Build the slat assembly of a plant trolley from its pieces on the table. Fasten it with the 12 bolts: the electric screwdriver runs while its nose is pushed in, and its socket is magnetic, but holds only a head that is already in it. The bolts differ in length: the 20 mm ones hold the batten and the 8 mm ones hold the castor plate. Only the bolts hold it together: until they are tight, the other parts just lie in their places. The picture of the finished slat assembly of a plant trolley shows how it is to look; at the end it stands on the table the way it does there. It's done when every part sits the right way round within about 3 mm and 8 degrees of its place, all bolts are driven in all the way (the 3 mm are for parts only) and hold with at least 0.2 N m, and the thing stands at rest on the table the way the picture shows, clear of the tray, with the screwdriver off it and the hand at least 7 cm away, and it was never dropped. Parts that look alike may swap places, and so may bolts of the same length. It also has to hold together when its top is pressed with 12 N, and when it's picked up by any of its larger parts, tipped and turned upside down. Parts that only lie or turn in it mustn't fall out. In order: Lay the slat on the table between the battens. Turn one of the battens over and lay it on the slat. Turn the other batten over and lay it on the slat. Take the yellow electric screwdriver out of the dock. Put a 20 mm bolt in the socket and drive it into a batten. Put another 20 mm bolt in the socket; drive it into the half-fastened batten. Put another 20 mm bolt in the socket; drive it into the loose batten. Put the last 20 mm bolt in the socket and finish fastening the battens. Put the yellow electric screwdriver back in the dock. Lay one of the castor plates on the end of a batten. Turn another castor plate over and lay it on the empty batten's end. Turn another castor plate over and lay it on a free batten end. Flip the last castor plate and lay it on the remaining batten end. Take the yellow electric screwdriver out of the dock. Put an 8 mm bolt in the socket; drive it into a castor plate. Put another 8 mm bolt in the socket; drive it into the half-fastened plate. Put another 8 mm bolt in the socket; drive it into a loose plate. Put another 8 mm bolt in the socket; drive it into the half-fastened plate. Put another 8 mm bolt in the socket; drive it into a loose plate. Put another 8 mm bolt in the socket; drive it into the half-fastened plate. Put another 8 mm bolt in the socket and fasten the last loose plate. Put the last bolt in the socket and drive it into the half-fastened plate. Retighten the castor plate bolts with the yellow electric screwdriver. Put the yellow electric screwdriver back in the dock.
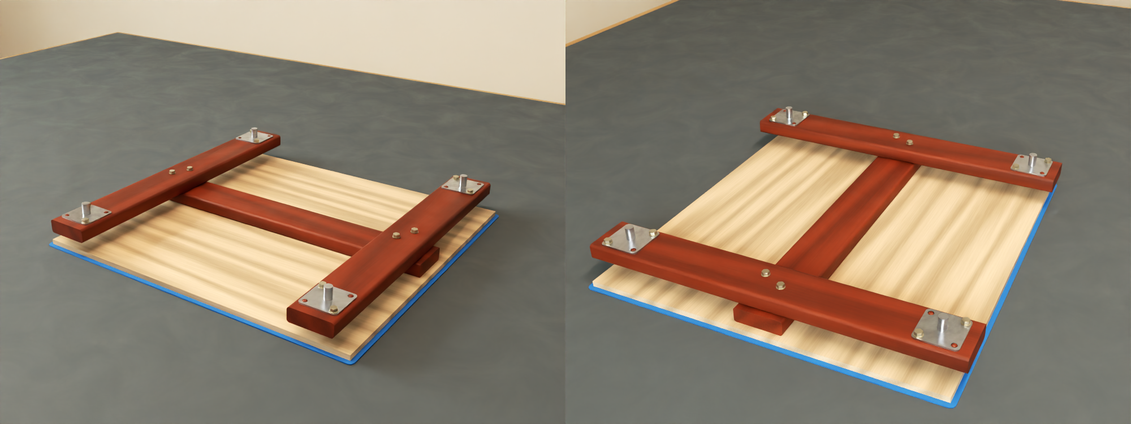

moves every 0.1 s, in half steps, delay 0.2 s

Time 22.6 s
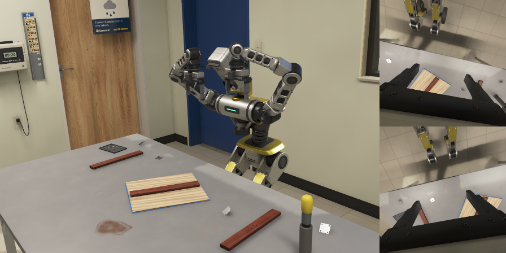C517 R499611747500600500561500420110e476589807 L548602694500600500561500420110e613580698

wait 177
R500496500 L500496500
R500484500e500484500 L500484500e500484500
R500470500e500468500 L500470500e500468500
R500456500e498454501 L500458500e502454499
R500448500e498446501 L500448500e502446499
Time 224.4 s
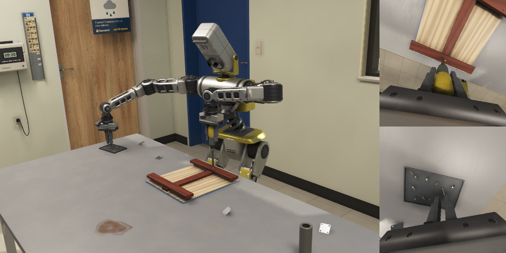C517 R369687800500600500404500527011e432610829 L516651683500600500426500567034e579590649

hold
hold
R497506500
R495512496
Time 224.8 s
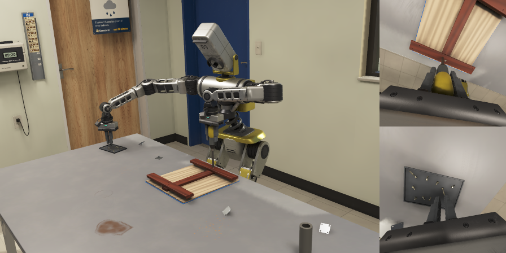C517 R369687800500600500404500527011e432610829 L516651683500600500426500567034e579590649

R492518496500498500500
R493520497 L500506500
R496518498
R497514500
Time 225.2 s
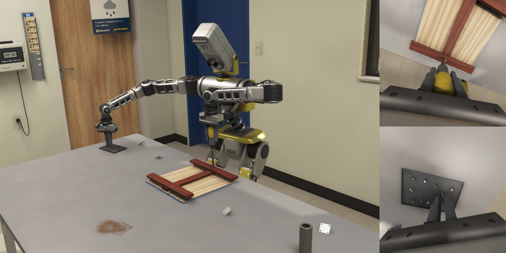C517 R368689800500600500404500526011e431611828 L516651683500600500426500567034e579590649

R500512500
R500510500
R499506498 L500506500
hold
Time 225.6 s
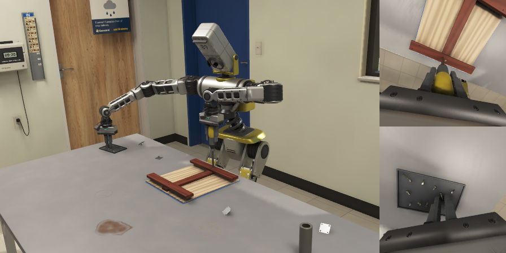C517 R368693800500600500403500526011e430613826 L516651683500600500426500567034e579590649

hold
hold
hold
L500506500
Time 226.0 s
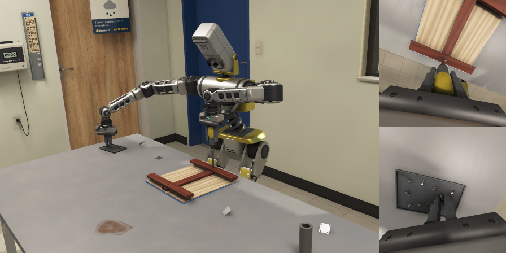C517 R368693800500600500403500526011e430613826 L516651683500600500426500567034e579590649

hold
hold
L498506501
hold
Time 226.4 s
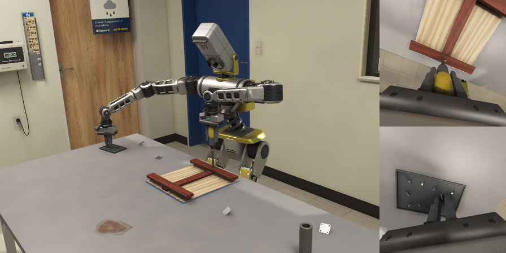C517 R368693800500600500403500526011e430613826 L516652683499600500426500567034e579590649

L498506501
hold
L500506500
hold
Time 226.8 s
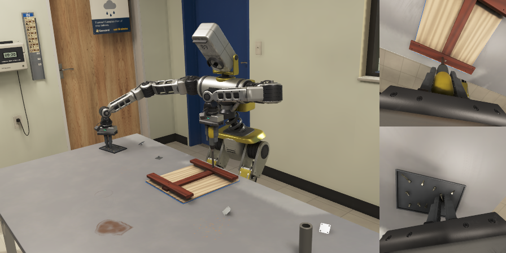C517 R368693800500600500403500526011e430613826 L516652684500600499426500567034e579590649

L500506500
hold
hold
hold
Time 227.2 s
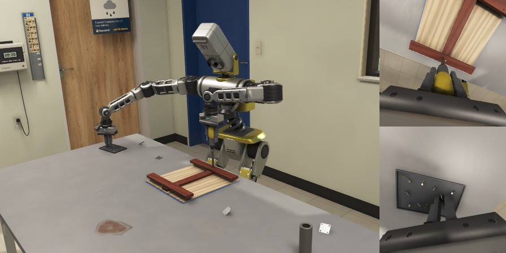C517 R368693800500600500403500526011e430613826 L516652684500600499426500567034e579590649

hold
hold
hold
hold
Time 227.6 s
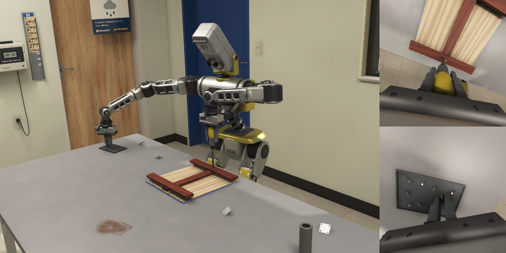C517 R368693800500600500403500526011e430613826 L516652684500600499426500567034e579590649

hold
hold
hold
R500500500500500500496
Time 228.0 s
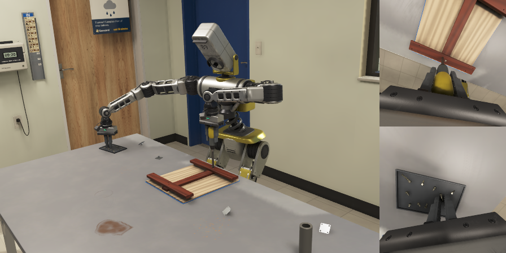C517 R368693800500600500403500526011e430613826 L516652684500600499426500567034e579590649

L500506500
hold
hold
hold
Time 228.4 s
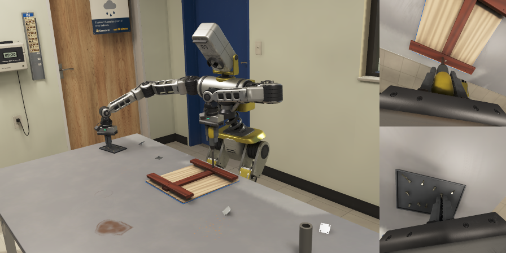C517 R368693800500600500403500526003e430613826 L516652684500600499426500567034e579590649

hold
R500502500500500500495 L500506500
hold
hold
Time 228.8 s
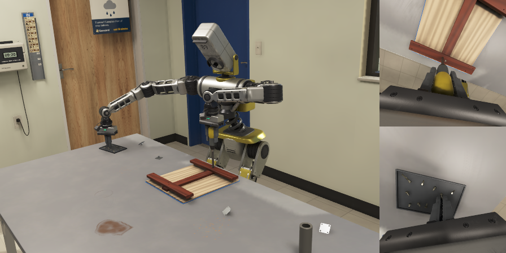C517 R368693800500600500403500526003e430613826 L516652684500600499426500567034e579590649

L498506501
L498508501
hold
hold
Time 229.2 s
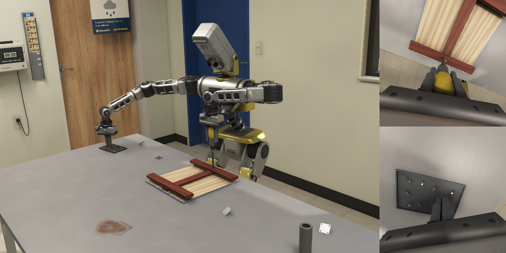C517 R368693800500600500403500526002e430613826 L516652684499600499426500567034e579590649

L500506500
hold
hold
hold
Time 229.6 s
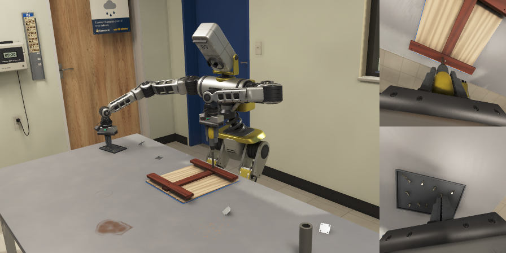C517 R368693800500600500403500526002e430613826 L516653684500600499425500567034e579590649

hold
hold
hold
hold
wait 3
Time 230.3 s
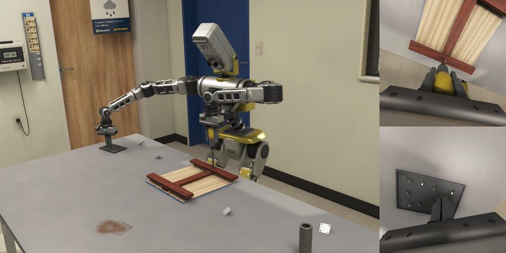C517 R368693800500600500403500526002e430613826 L516653684499600499426500567034e579591649

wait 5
R500500500
R500492500 L500500500
R499478498 L500492500
R506466491499498498500 L500488500
R519462479496494495500 L500486500
R538470460490490490500 L501478502
R558482440483484483500 L500474500
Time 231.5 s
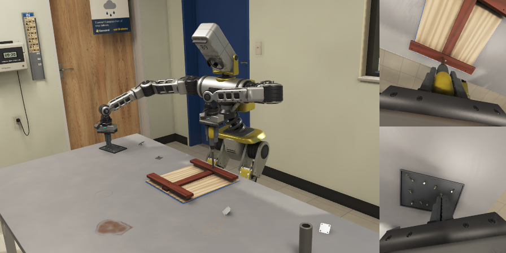C517 R368689799501600500403501525002e431612827 L516652683499600500426500567034e580590649

R571488428479480481500 L490464503
R575490423476478480500 L476452505
R577490422476478480500 L453450507
R577490422476480480500 L430454509e435468515
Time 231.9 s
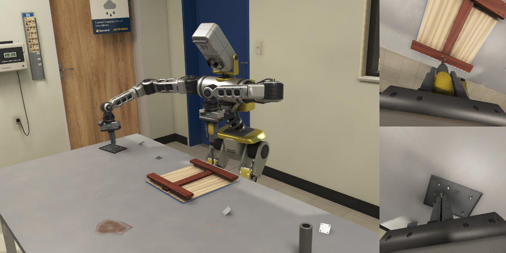C517 R377685790509599492402510516002e432610830 L516647683499600500426499567034e579588649

R577490422474480482500 L415458512
R577490419473480483500 L409460511
R577490419473480483500 L408458510
R578488421471480484500e495500489 L409454511
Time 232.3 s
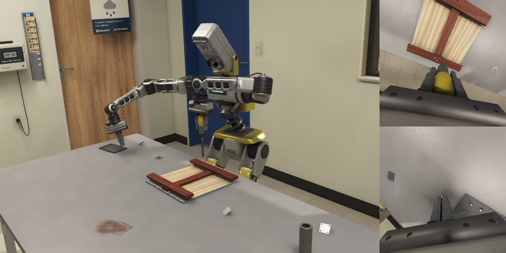C517 R396682771527593476404526495002e432611831 L502636685500600500426500567034e567582652

R575486423469482485500 L413454514
R572484423469482485500 L419458512
R571486421471482487500 L441480508
R571486421469484488500 L471506504
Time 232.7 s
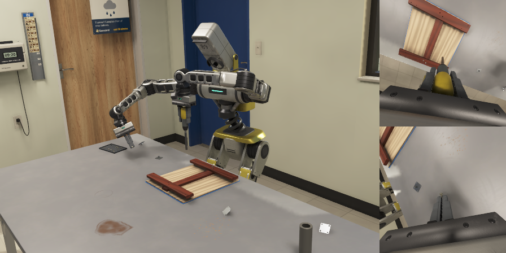C517 R412680754541583462409534475002e431611829 L483627688500600500426500567034e550577659

R572484423469486488500 L491516501
R572482423467486489500
R571482424467486489500 L500500500
R574484424467486489500e491520464
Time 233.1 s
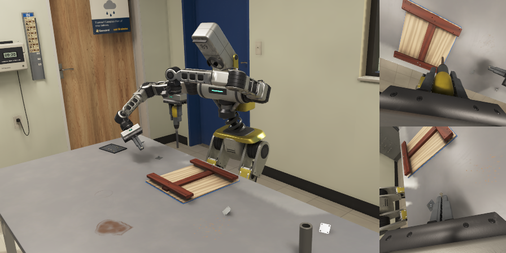C517 R427677737554569451417534457002e430615824 L475626689499600500426499567034e543577663

R572484423466488490500
R572484423466490490500
R571486424466492490500
R572486423464492491500
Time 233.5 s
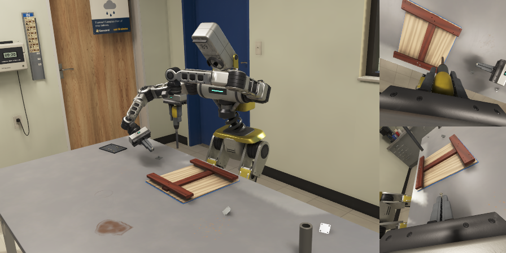C517 R443673721564551442424528441002e428620817 L475626689499600500426500567034e543577663

R572484423464494491500
R571482424464494491500e508550447
R567482426465496493500
R568484431468496494500
